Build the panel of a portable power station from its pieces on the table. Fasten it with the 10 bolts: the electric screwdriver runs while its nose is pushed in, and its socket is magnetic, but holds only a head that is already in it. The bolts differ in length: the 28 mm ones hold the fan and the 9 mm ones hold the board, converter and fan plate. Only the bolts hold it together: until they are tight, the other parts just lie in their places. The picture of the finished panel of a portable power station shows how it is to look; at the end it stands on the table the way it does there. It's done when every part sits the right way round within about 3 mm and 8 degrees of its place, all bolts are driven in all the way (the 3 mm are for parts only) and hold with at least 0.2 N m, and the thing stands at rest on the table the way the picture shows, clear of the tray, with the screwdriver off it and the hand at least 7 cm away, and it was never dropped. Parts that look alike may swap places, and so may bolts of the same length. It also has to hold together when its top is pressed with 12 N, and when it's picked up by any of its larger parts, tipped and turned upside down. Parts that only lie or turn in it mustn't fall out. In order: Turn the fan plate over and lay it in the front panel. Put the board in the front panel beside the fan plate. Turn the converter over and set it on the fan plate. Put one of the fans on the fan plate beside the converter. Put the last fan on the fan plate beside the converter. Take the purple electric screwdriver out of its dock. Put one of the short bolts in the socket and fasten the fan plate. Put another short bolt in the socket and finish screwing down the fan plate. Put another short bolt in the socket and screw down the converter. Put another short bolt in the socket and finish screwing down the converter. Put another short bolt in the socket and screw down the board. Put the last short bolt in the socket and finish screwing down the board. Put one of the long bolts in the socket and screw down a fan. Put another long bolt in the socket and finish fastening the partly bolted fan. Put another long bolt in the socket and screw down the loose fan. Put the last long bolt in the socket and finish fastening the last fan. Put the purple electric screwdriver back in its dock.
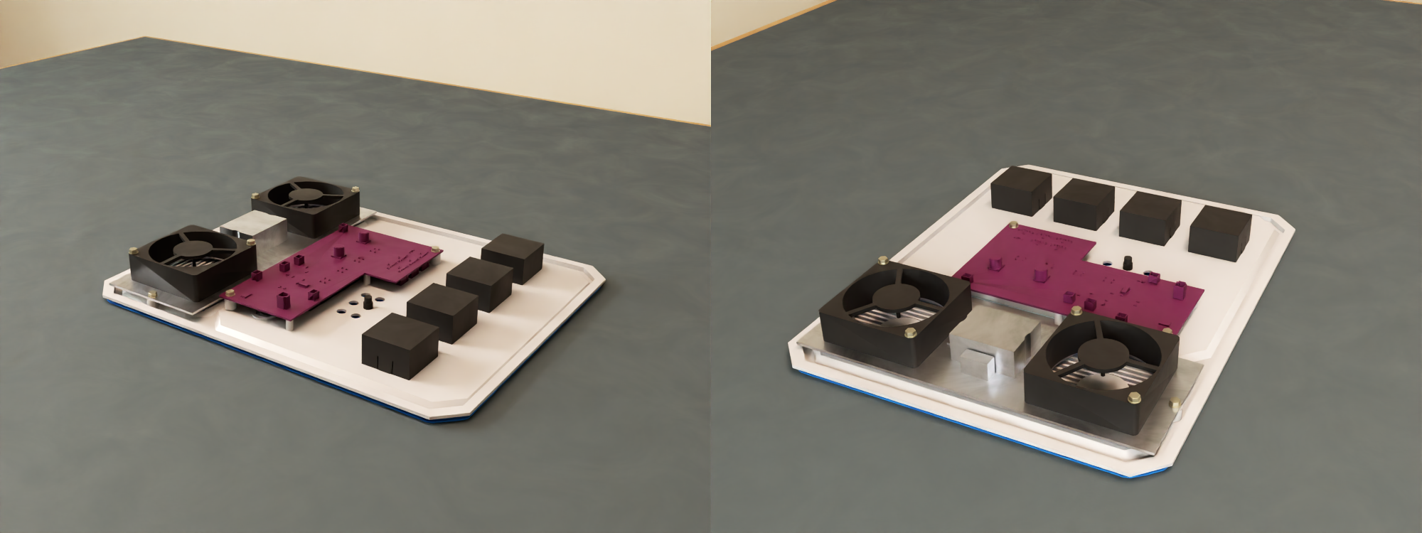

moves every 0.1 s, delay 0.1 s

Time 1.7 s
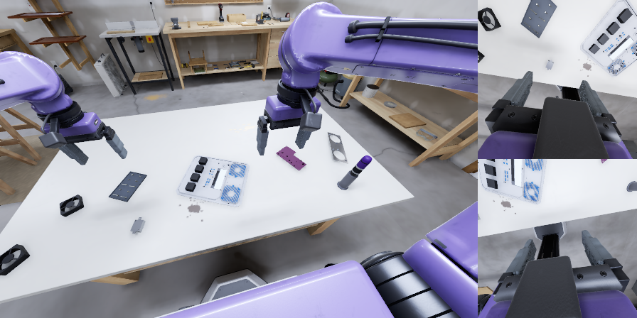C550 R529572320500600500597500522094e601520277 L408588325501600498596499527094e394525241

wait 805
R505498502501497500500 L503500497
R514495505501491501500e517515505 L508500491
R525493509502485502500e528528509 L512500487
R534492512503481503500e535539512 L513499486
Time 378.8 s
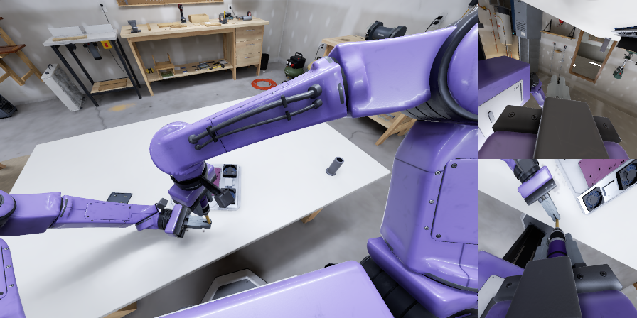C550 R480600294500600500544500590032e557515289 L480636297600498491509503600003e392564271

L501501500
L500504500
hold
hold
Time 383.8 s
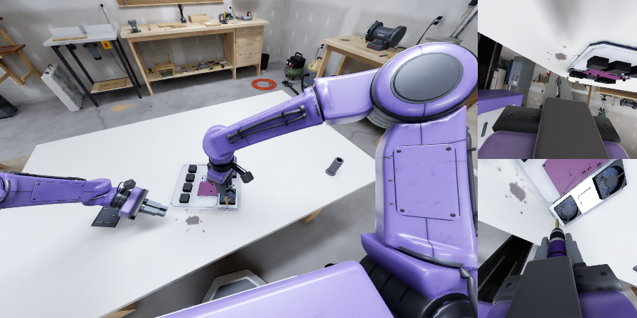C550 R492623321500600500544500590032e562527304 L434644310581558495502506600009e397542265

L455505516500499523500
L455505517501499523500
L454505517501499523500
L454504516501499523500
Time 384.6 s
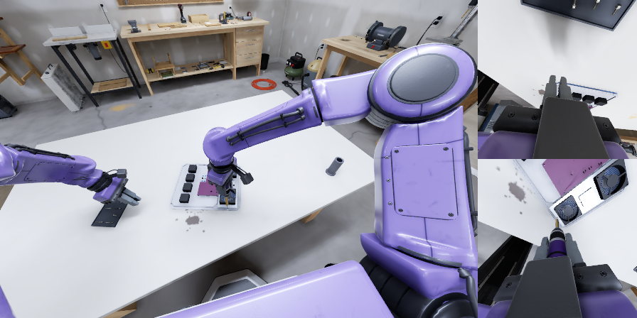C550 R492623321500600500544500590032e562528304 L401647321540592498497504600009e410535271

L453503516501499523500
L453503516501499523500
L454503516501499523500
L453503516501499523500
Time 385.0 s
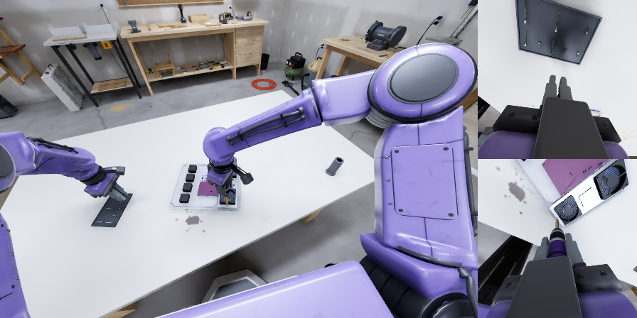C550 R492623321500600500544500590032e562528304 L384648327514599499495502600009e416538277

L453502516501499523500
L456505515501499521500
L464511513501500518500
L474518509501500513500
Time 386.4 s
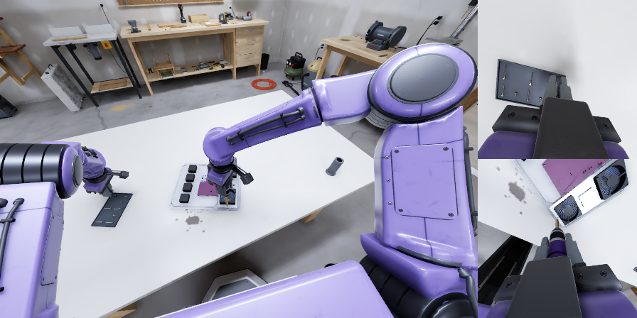C550 R492623321500600500544500590032e562528304 L361657335475597500493499600009e423553286

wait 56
R500500500
R500503500
R499506500
R499506500
R500505501
R500503501
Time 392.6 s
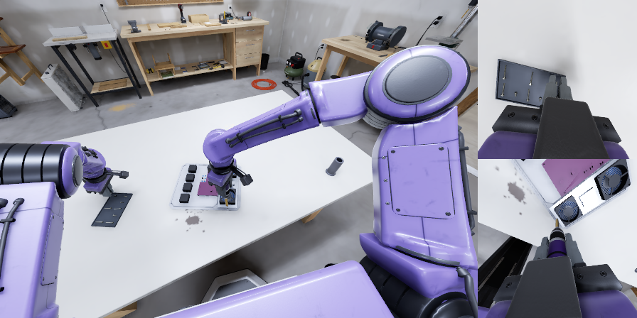C550 R492625321500600500544500590032e561528304 L361657335475597500493499600009e423553286

hold
R500500499
hold
hold
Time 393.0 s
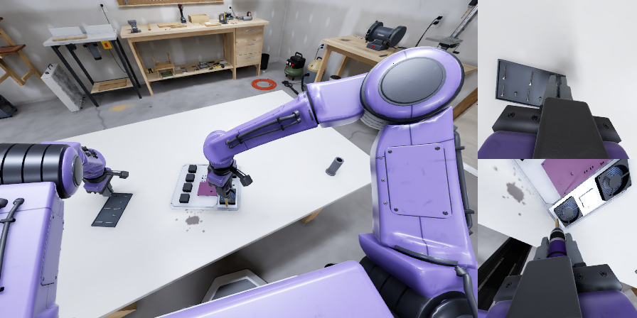C550 R492626321500600500544500590032e561529305 L361657335475597500493499600009e423553286

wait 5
R500500500
R500503500
R501504500
hold
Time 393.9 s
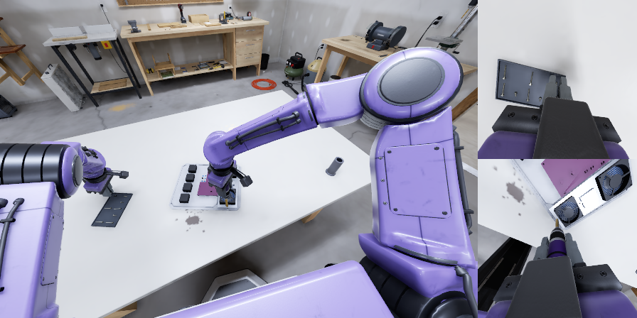C550 R492627321500600500544500590032e560529305 L361657335475597500493499600009e423553286

hold
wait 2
R500499500
hold
hold
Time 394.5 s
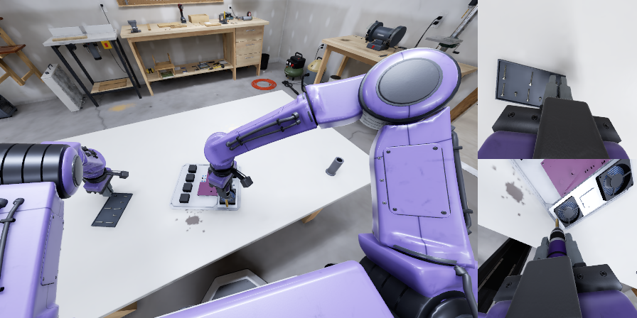C550 R492628321500600500544500590032e560529305 L361657335475597500493499600009e423553286

R500501500
R500504500
R500506499
R500506500
R500506500
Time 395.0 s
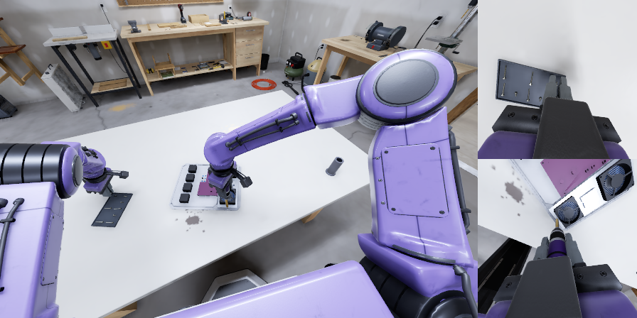C550 R492629321500600500544500590032e560529306 L360657335475597500493499600009e423553286

R500504500
hold
hold
hold
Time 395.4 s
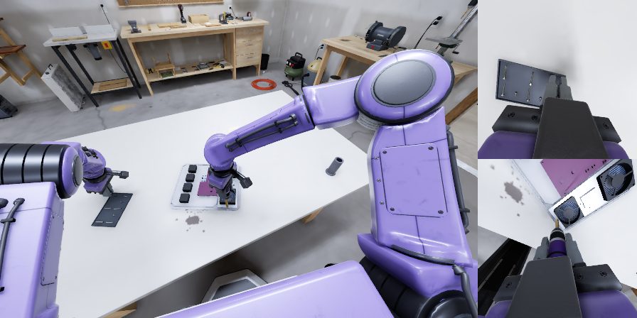C550 R492629321501600500544499590032e559530306 L360657335475597500493499600009e423553287

hold
hold
Re487488489
R500504500
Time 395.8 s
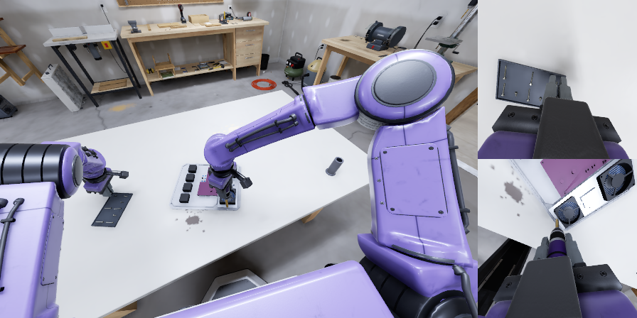C550 R492629321501600500544499590032e559530306 L360657335475597500493499600009e423553287

R500504500500501500500
hold
hold
hold
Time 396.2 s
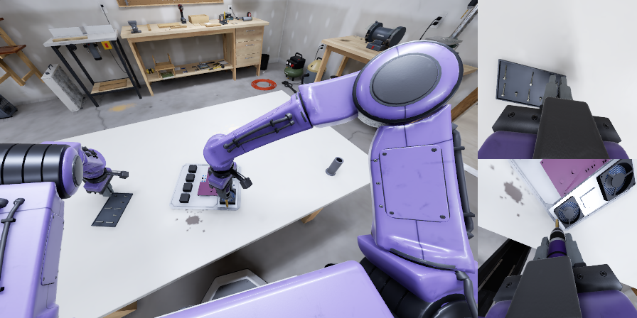C549 R492629321501600501545499590032e556526303 L361657335475597500493499600009e423553287

R500504500
R500504500
hold
R500504500
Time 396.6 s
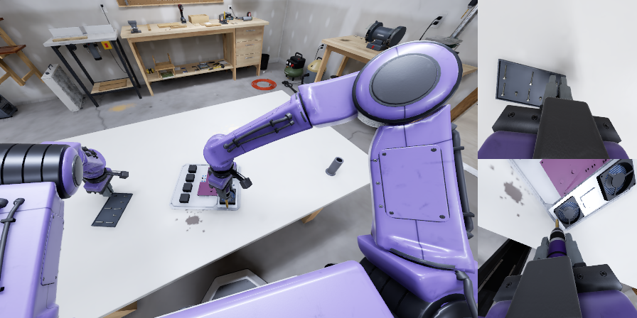C550 R492630321501600500545500590032e556527303 L360657335475597500493499600009e423553287

hold
hold
R500504500
hold
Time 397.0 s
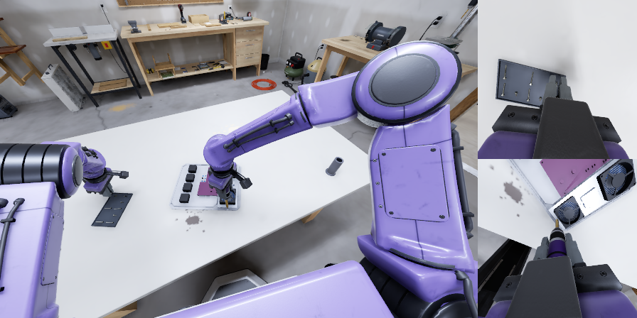C550 R492630321501600500545500589032e556527303 L360657335475597500493499600009e423553287

R500505500
hold
hold
hold
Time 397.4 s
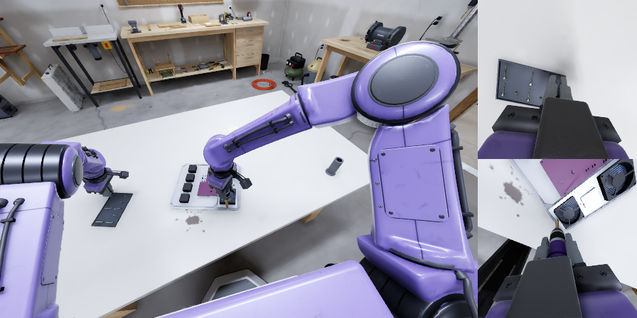C550 R492630321501600500545499589032e556527303 L360657335475597500493499600009e423553287

hold
hold
hold
hold
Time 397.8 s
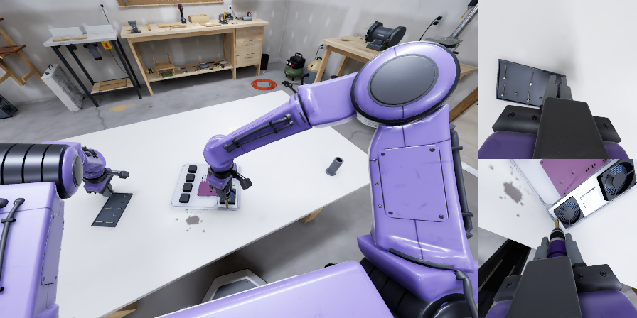C550 R492630321501600500545499589032e556527303 L360657335475597500493499600009e423553287

R500504500
hold
hold
R500504500
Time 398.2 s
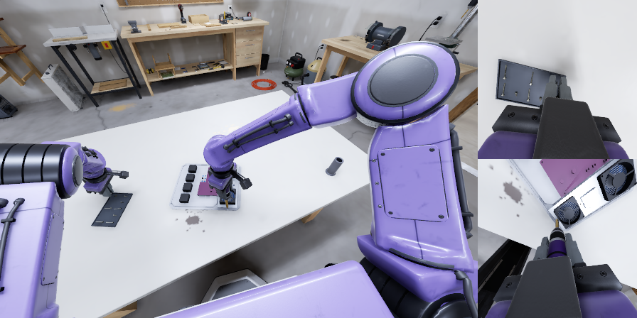C550 R492630321501600500545499589032e556527303 L360657335475597500493499600009e423553287

hold
hold
R500504500
hold
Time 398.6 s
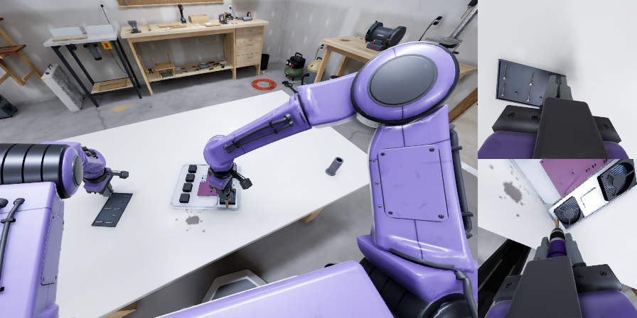C550 R492630321501600500544499590032e556527303 L360657335475597500493499600009e423553287

hold
hold
hold
hold
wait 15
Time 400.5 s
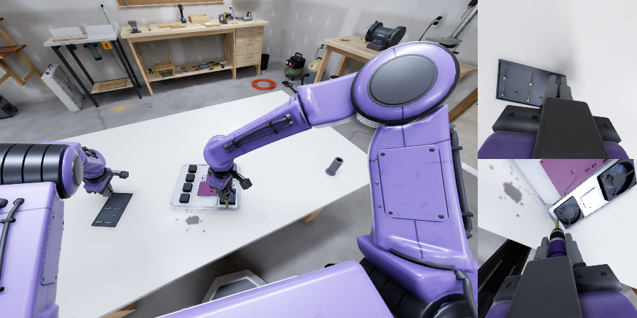C550 R492630321501600500545499589032e556527303 L360657335475597500493499600009e423553287

hold
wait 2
L500502501
L500506501500502500500
L499510501500503500500
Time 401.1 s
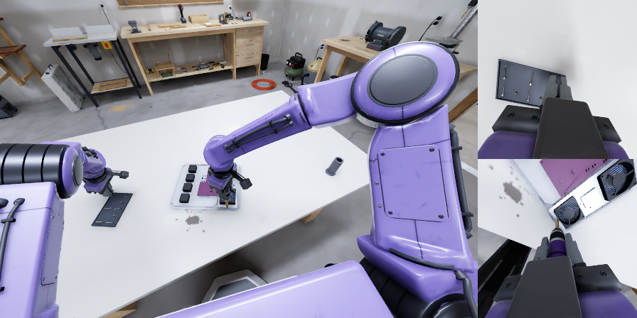C550 R492630321501600500545499589032e556527303 L360657335475597500493499600009e423553287

L499512501500504500500
L499511500500503500500
hold
L500503500500501500500
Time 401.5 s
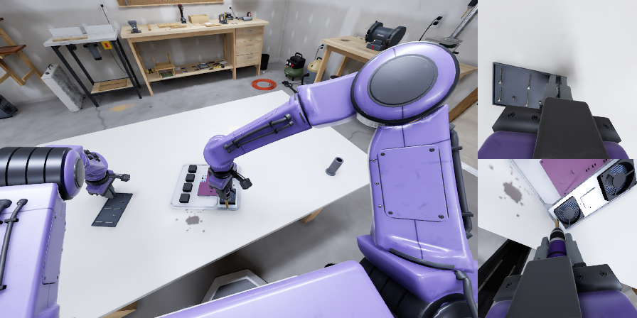C550 R492630321501600500545499589032e556527303 L360661335475597501497499600009e422555287

hold
hold
R500505500
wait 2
R500504500
L499502501
L499504501
R500505500 L499505501
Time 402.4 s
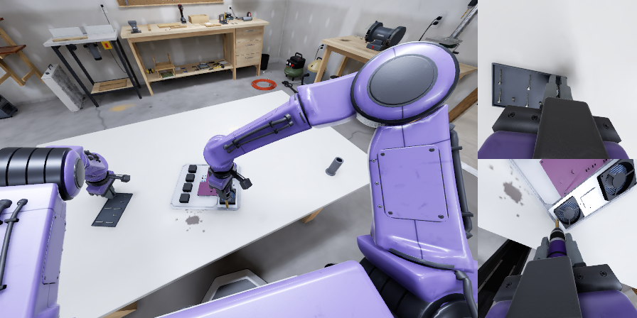C550 R492630321501600500545499589032e556527303 L360661335475597501498499600009e421555287

L500505500
R500504500 L500504500
hold
hold
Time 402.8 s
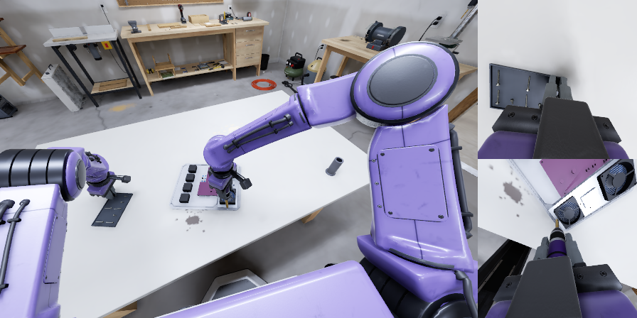C549 R492630321501600500545499589032e556527303 L360663335475597501498499600009e421557287

hold
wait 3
L500501501500500500497
hold
L500501501500500500497
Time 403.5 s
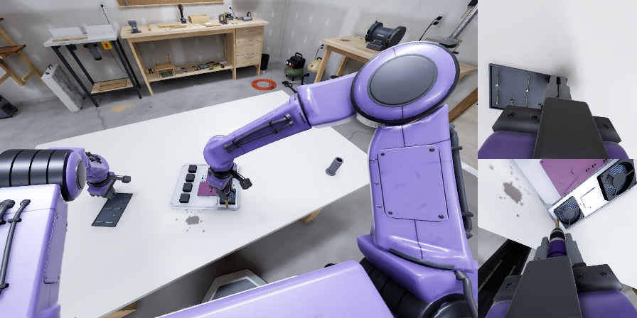C550 R492630321501600500545499589032e556527303 L360663335475597501498498600002e421557287

hold
hold
L500501500500500500507
hold
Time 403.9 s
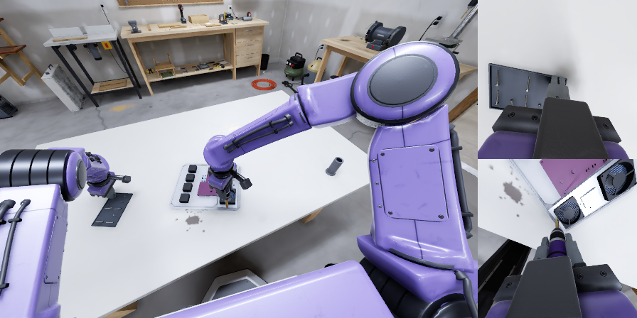C549 R492630321501600500545499589032e556527303 L360663335475597501498498600002e421557287

hold
hold
hold
hold
L500501501
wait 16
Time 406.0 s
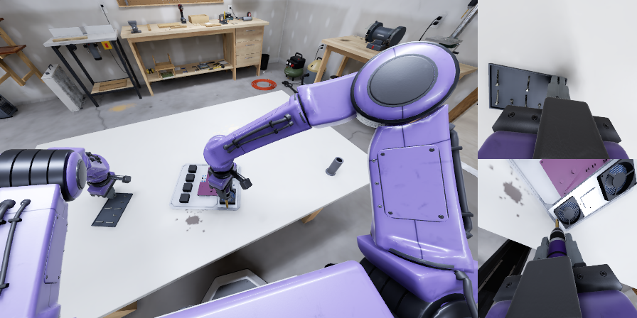C549 R492630321501600500545499589032e556527303 L360663335475597501498498600002e421557287

hold
hold
hold
hold
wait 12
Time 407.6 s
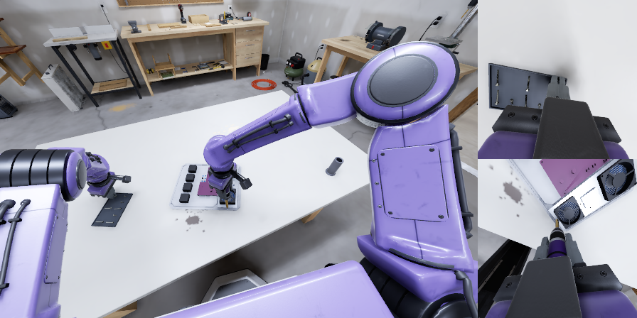C549 R492630321501600500545499589032e556527303 L360663335475597501498498600002e421557287

hold
hold
hold
hold
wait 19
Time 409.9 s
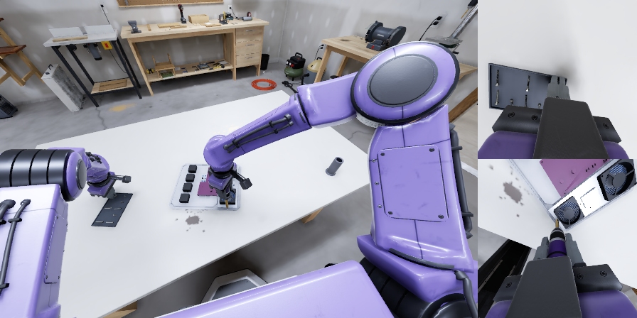C549 R492630321501600500545499589032e556527303 L360663335475597501498498600002e421557287

hold
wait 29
R500503500 L500497500
R500500500 L500486500
R500495500 L506478498500500497500
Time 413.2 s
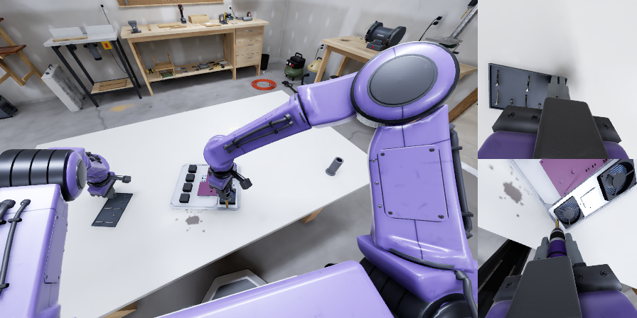C550 R492630321501600500545499589032e556527303 L360663335475597501498498600002e421557287

R500491500 L521477493499500491500
R500485499 L537483487499501485500
R500474500 L548490484499501480500
R500465498 L553494482498501478500e491476485
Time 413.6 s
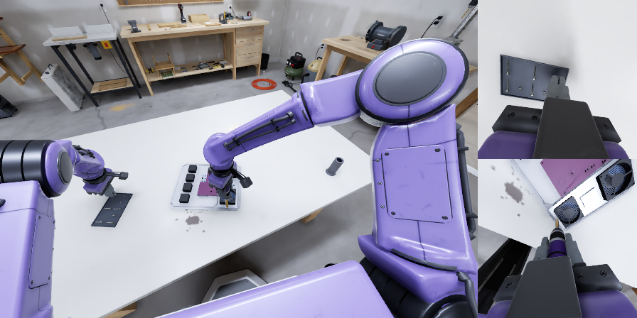C550 R492628321500600500545500589032e557525301 L366656333483599501498499600002e421548284

R499461497 L555496481498500476500
R495462490 L556497481498501476500
R490467477e503487485 L556497481498501476500
R484472463 L556498481498501476500
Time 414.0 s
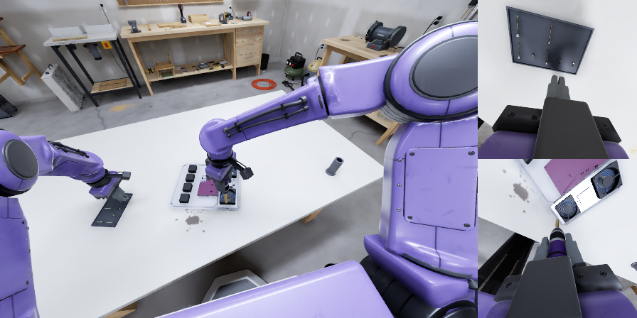C550 R491615320500600500545500589032e560521297 L385654327510600500499501600002e418540278

R480475453 L556497480498501476500
R479477452 L556497480499501476500
R480480455 L555496480499501477500
R484484462 L555495481498500477500
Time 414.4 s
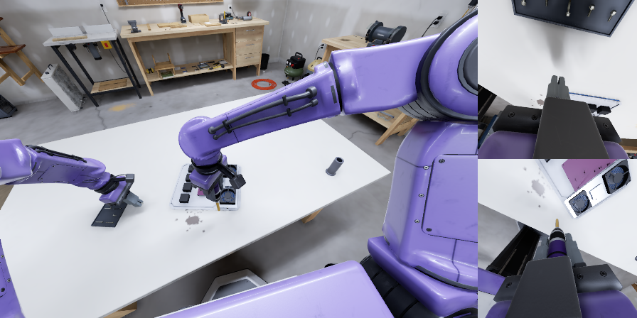C550 R485606306500600501545499589032e558515290 L405653320537593497501502600002e412536273

R489488473 L555495481498501477500
R494493484 L555494481498501476500
R497496493 L554494480499501476500
L553494480498500476500
